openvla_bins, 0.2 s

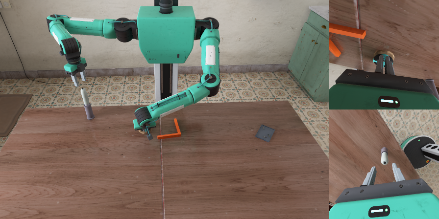R -459 -153 1288, 0 75 66, 43 -59 68, 48. L -106 109 1325, -3 37 93, -99 15 -9, 6. Base. Camera 989, 0 -76 -65

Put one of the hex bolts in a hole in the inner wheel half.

128 128 128 128 128 128 112 128 128 128 128 128 128 1 128 128 128
